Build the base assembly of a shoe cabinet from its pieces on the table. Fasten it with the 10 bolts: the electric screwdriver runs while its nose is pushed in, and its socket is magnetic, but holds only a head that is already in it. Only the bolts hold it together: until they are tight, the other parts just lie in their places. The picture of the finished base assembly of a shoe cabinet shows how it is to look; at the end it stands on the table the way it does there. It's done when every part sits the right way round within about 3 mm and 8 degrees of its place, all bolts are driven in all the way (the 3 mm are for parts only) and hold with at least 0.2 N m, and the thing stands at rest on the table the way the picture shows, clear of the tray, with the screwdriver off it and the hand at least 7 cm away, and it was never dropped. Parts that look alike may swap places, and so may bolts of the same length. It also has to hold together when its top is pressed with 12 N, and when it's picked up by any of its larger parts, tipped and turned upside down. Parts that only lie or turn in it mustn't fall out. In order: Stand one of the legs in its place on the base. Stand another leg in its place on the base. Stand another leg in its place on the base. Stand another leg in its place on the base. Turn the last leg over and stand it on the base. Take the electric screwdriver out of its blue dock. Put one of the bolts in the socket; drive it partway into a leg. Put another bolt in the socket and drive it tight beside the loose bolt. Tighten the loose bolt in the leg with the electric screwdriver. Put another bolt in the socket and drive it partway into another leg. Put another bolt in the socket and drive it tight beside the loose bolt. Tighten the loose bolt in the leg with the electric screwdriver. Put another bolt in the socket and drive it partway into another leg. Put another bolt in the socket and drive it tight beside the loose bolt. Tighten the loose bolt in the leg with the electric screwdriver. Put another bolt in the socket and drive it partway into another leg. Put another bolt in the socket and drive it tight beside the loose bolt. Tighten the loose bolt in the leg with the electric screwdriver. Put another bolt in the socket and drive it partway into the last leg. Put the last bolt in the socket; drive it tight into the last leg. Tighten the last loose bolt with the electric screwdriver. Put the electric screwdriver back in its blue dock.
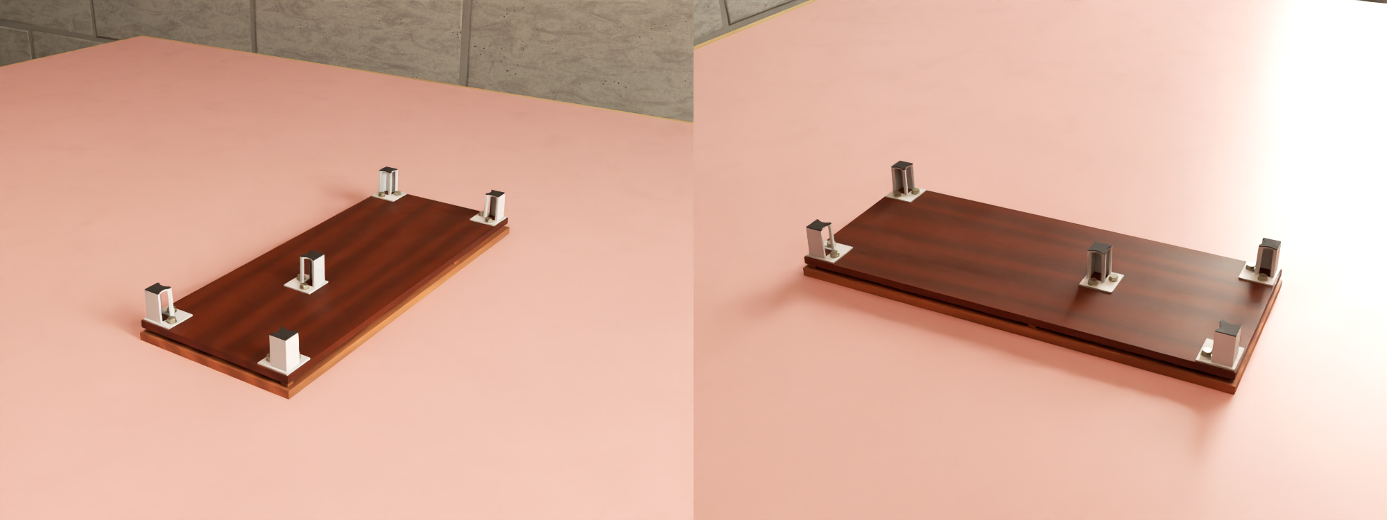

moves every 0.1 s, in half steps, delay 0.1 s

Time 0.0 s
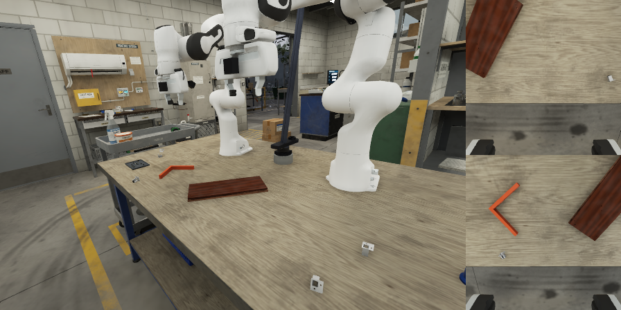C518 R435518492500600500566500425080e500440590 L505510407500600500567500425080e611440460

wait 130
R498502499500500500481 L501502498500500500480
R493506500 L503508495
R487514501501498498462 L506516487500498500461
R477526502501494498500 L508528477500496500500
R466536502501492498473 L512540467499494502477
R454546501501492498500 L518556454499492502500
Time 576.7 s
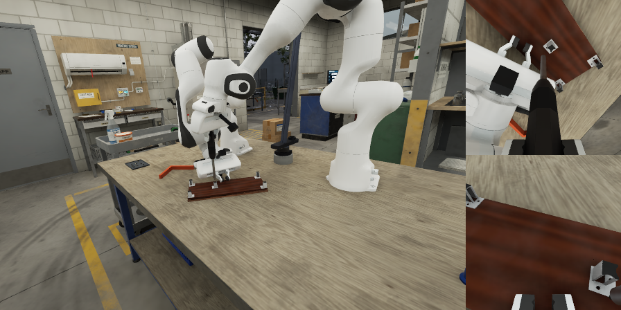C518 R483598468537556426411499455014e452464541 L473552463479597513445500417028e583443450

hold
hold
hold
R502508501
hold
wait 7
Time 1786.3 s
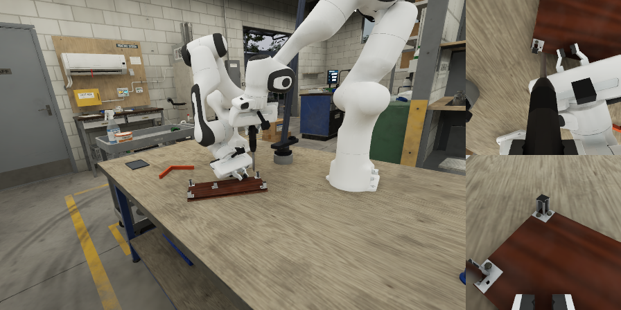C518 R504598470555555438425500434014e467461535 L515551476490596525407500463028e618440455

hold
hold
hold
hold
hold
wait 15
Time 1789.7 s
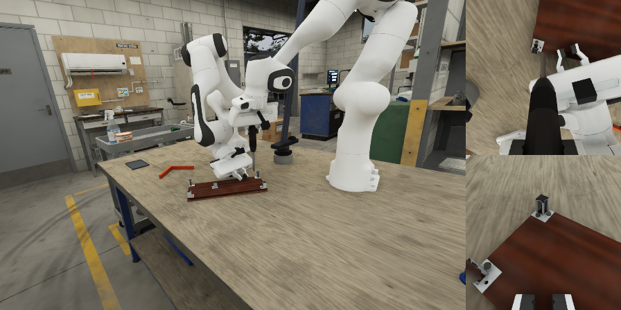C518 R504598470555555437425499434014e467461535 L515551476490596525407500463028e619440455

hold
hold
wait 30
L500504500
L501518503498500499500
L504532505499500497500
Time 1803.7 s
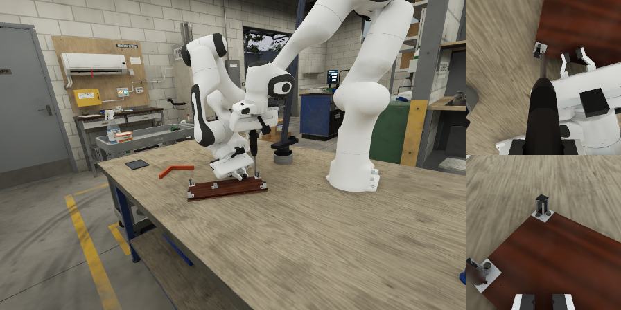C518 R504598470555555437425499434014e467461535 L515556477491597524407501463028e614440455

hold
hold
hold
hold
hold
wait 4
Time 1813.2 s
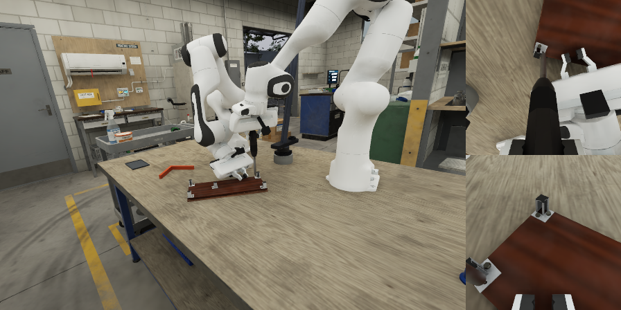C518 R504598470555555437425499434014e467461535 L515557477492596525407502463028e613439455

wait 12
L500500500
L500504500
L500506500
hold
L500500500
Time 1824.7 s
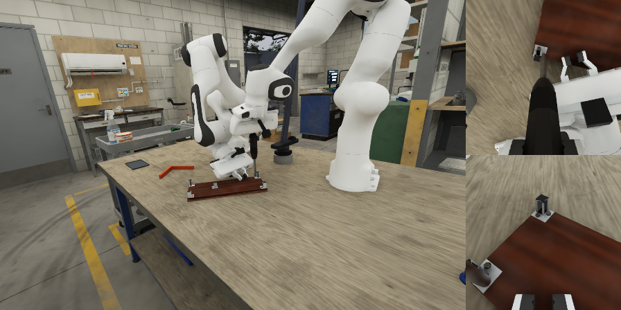C518 R504598470555555437425499434014e467461535 L515559476491596526407502462028e611439455

L500506500
hold
hold
L502506501
L502508501
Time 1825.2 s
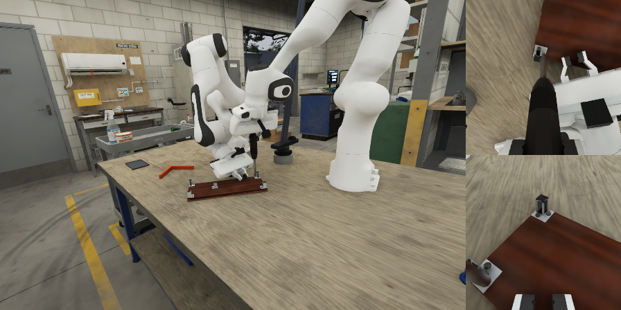C518 R504598470555555437425499434014e467461535 L515559476491596526407502462028e611439455

hold
hold
hold
hold
L500506500
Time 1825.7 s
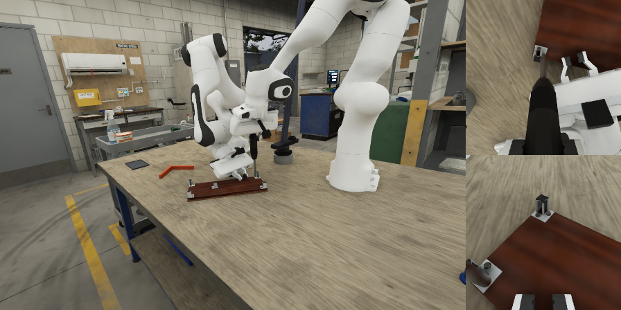C518 R504598470555555437425499434014e467461535 L515560476491596526407502462028e611439455

hold
L500508500
hold
hold
hold
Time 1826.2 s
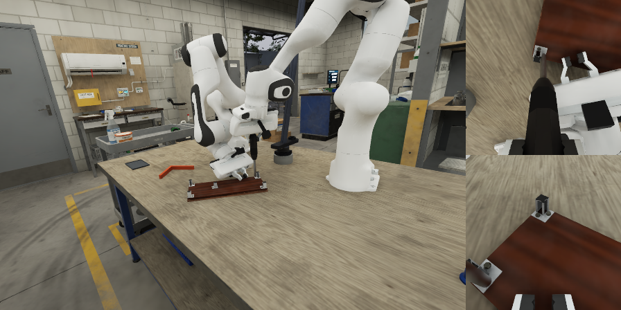C518 R504598470555555437425499434014e467461535 L515560476491596526407502462028e610439455

hold
hold
hold
hold
hold
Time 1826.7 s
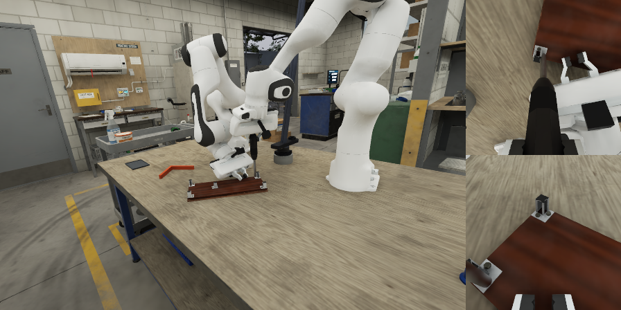C518 R504598470555555437425499434014e467461535 L515560476491596526407502462028e610439455

hold
hold
hold
hold
L500506500
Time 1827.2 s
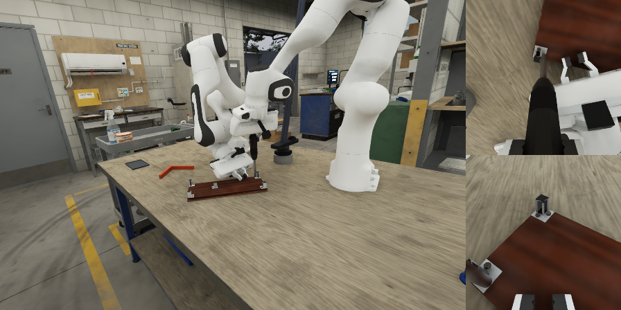C518 R504598470555555437425499434014e467461535 L515560476491596526407502462028e610439455

hold
hold
hold
hold
hold
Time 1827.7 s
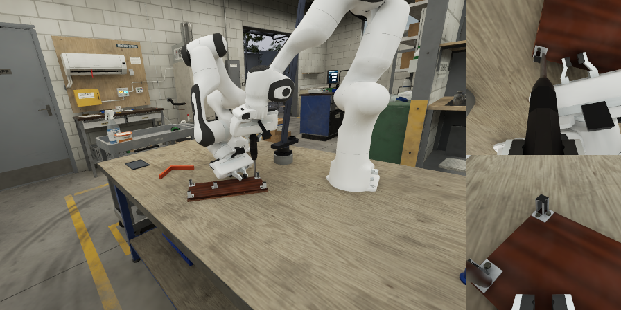C518 R504598470555555437425499434014e467461535 L515560476491596526408502462028e610439455

hold
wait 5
L500504500
L499500502
L500492500501500503500
L500486500
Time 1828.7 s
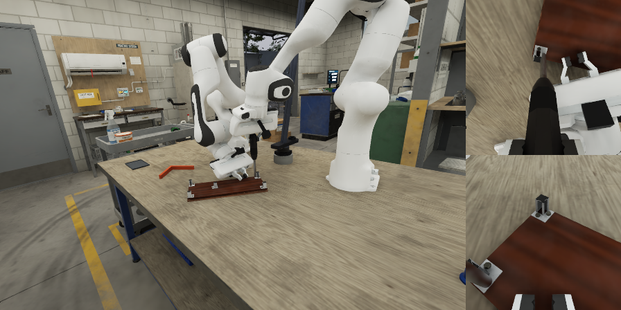C518 R504598470555555437425499434014e467461535 L515560476491596526407502462028e611439455

L501474498501500503500
L503462495499500502500
L511466490499500502500
L517476489
L517488489
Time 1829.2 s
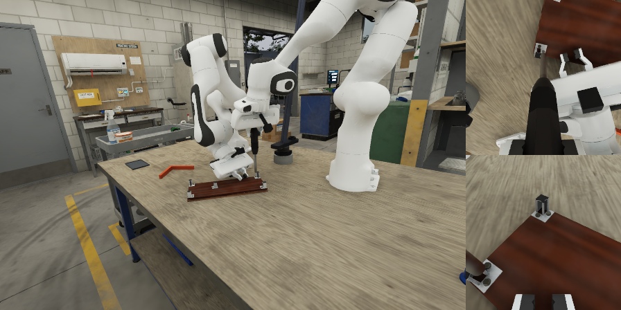C518 R504598470555555437425499434014e467461535 L517553475489596525407500462028e618440455

L514496490498500499500
hold
hold
L500498500
hold
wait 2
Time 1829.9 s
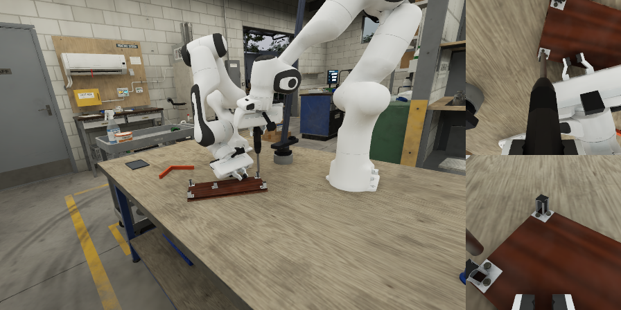C518 R504598470555555437425499434014e467461535 L519552474490596525407500462028e623441455

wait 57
L500502500
L500510500502500501500
L502524501503500502500
L502528501
L502518501502500501500
L500504500
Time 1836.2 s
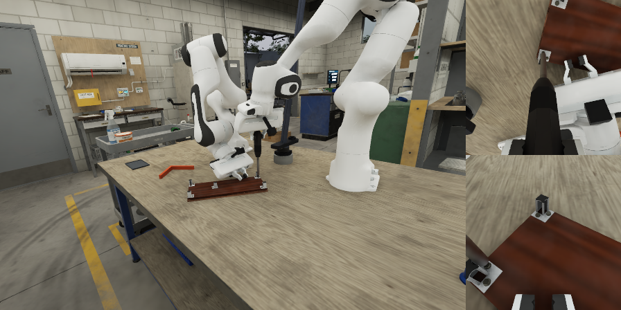C518 R504598470555555437425499434014e467461535 L519557474488596526407499462028e619440454

hold
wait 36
L500502500
L500504500
L500510500
L500512500
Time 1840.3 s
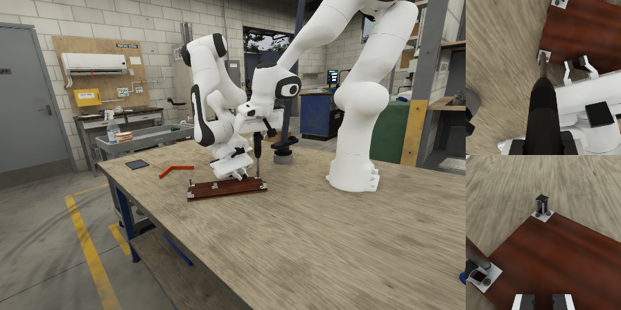C518 R504598470555555437425499434014e467461535 L519558474488596526407499462028e617440454

L500514500
L500512500
hold
L500504500
L500504500
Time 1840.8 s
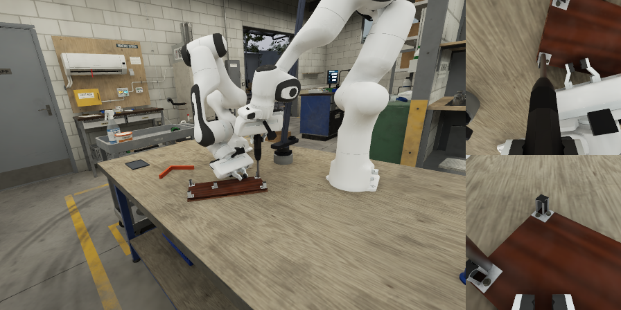C518 R504598470555555437425499434014e467461535 L519560474489596526407500462028e615440454

hold
L502508501
hold
hold
hold
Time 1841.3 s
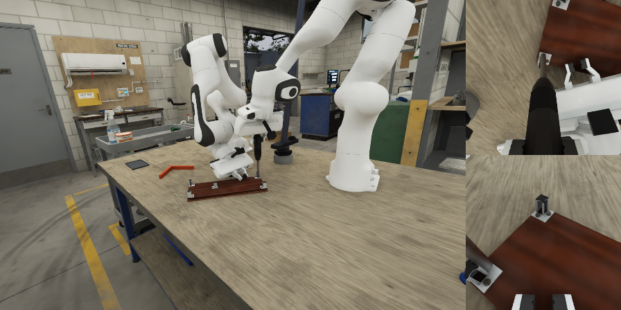C518 R504598470555555437425499434014e467461535 L519560474489596526407500462028e615440454

L500508500
hold
hold
hold
hold
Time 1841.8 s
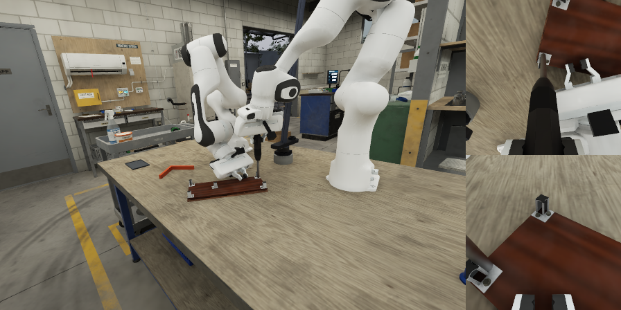C518 R504598470555555437425499434014e467461535 L519560474489596527407500462028e615440454

hold
L502508501
hold
hold
hold
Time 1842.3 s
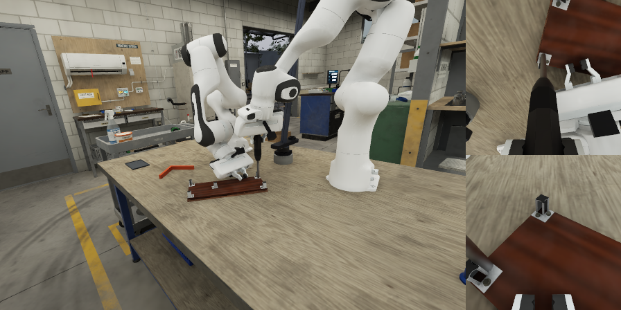C518 R504598470555555437425499434014e467461535 L519561474489596526407500462028e615440454

hold
hold
hold
hold
hold
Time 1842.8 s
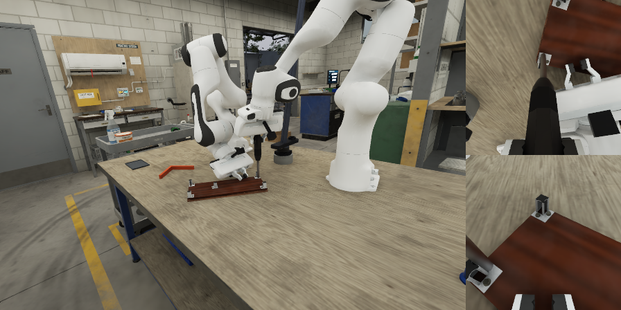C518 R504598470555555437425499434014e467461535 L519561474489596526407500462028e615440454

L500508500
hold
hold
hold
hold
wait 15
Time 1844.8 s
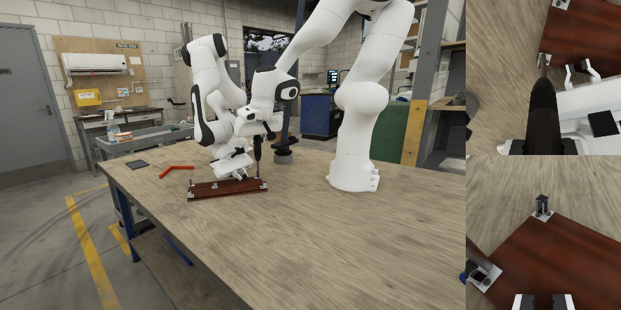C518 R504598470555555437425499434014e467461535 L519561474489596527407500462028e614439454

hold
hold
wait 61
L503504499
L503500499
L502496501
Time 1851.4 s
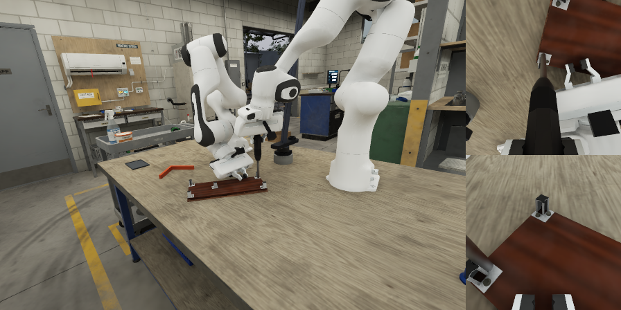C518 R504598470555555437425499434014e467461535 L519560474489596527407499462028e615440454

L500488500
L501476498500500500500
L499462497
L498454496
L499454497
